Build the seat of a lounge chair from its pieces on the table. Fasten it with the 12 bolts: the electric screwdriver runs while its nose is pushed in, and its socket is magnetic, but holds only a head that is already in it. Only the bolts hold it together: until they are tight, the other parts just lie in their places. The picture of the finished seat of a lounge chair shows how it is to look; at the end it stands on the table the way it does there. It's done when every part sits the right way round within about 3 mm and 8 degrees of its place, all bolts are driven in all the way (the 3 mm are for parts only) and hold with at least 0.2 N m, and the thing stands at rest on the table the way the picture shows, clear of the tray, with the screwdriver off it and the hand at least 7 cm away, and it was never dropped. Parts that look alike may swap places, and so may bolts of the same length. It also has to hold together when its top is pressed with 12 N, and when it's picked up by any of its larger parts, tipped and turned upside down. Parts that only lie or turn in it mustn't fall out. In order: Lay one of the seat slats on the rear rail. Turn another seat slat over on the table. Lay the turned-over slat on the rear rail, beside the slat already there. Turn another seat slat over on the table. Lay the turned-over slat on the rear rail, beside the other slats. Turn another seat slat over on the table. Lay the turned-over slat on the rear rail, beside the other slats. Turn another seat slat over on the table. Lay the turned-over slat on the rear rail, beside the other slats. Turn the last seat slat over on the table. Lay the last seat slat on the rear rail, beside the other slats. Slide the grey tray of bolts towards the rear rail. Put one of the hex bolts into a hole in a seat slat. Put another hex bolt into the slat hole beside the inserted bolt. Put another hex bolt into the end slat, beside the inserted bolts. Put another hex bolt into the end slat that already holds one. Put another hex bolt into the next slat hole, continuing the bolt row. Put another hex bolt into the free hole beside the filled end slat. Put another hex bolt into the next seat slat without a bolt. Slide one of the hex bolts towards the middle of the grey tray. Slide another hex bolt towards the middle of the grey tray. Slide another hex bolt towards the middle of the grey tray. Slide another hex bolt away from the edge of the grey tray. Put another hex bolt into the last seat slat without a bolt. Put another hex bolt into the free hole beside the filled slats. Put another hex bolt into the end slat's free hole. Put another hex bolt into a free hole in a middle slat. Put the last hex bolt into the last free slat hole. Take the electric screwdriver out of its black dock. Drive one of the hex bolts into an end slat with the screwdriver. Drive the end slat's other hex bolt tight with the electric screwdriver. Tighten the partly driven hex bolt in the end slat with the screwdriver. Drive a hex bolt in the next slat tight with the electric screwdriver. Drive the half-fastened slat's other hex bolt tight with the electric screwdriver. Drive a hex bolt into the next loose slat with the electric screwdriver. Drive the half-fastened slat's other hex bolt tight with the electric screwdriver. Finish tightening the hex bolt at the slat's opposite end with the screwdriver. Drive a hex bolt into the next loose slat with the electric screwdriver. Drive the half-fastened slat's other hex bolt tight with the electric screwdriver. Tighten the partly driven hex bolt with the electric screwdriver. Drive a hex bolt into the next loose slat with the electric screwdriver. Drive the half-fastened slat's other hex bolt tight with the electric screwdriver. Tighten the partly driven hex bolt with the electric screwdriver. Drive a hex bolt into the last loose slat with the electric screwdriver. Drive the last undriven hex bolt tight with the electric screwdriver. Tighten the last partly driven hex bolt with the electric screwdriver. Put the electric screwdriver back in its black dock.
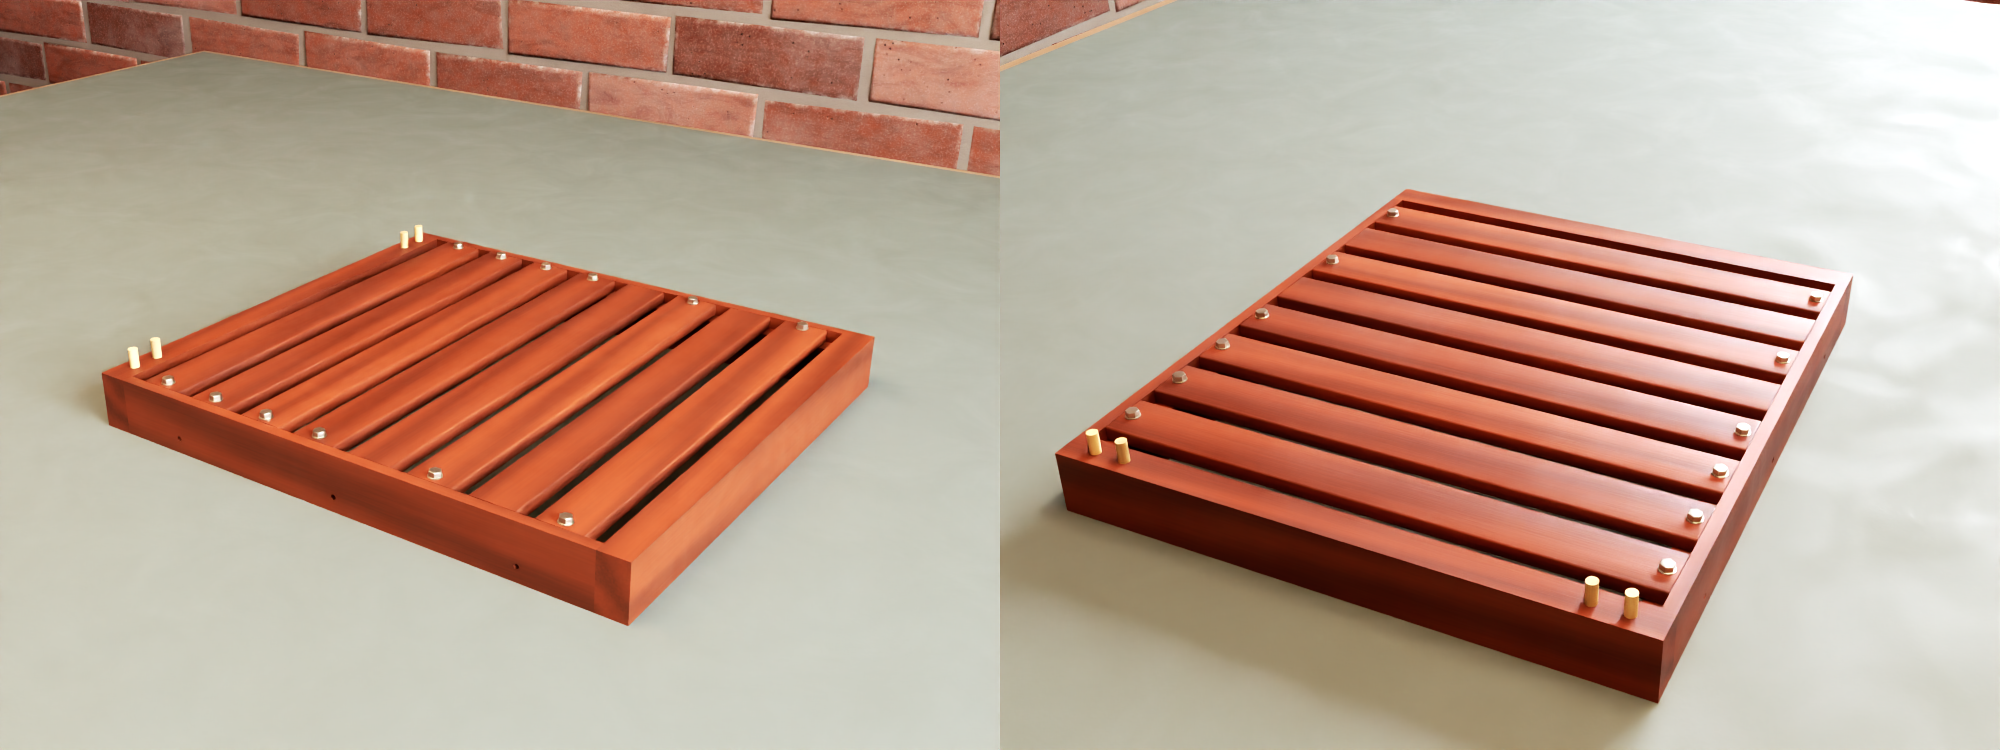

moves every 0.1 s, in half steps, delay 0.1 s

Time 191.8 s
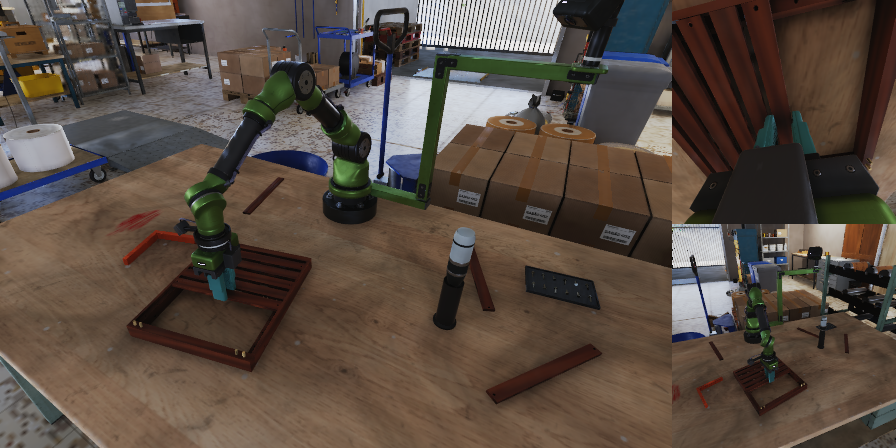C533 R440639394500600500470500405024e478540449

hold
R500500500500500500497
hold
R500500500500500500497
hold
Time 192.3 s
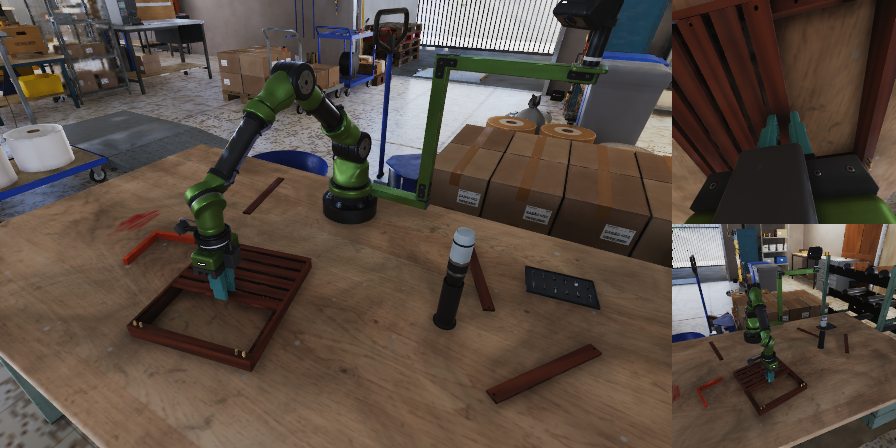C533 R440639394500600500470500405015e478540449

R500500500500500500497
hold
R500500500500500500497
hold
R500500500500500500497
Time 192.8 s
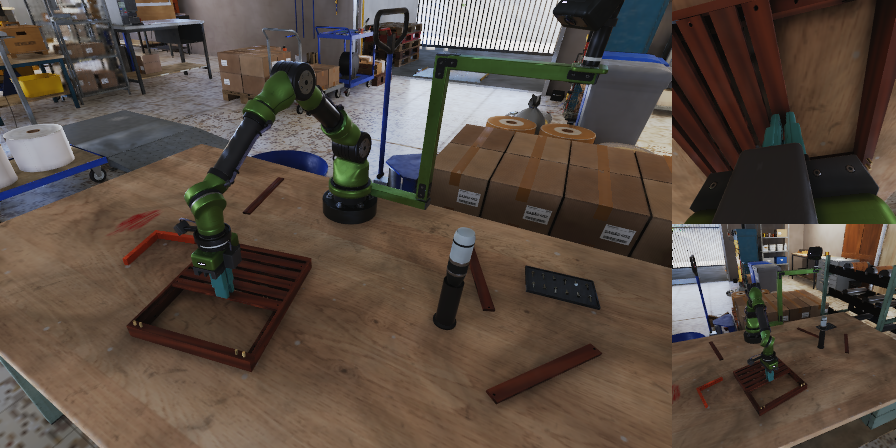C533 R440639394500600500470500405008e478540449

hold
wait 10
R497500501
hold
hold
R499500502
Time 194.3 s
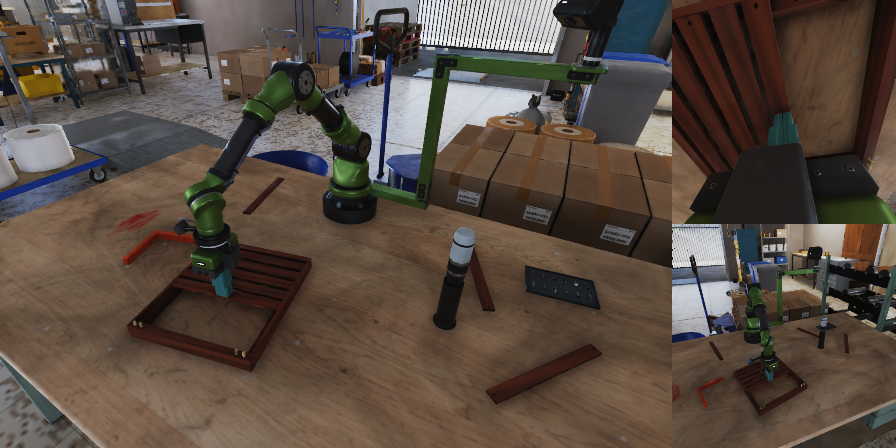C533 R440639395500600500470500405001e477540449

R497500501
R497500501
hold
R497500501
hold
